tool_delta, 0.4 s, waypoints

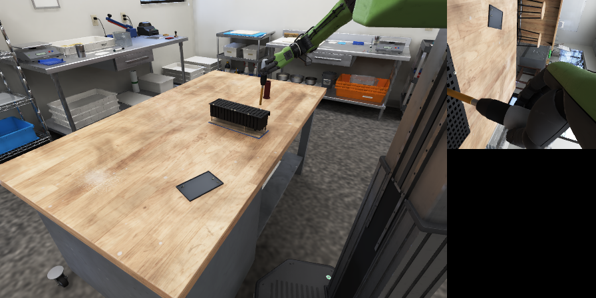R 185 308 1144, -76 51 41, -46 2 -89, 26, tips 16 24 124, 23 67 125, 6 63 125, -10 44 56. Base. Camera 606, 0 54 84, 100 0 0

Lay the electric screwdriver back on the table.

R500500500500500500485t500535486i498480494m499488495r500500500 B500500500
